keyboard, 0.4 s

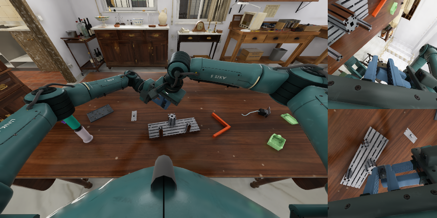R 1 334 359, -21 95 22, -81 -30 51, 17. L 4 342 381, 81 33 -48, 38 -92 0, 22. Base. Head 0 45. Camera 545, 0 71 71, 100 0 0

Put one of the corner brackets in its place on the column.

R> x17 L> a1 r1 z10
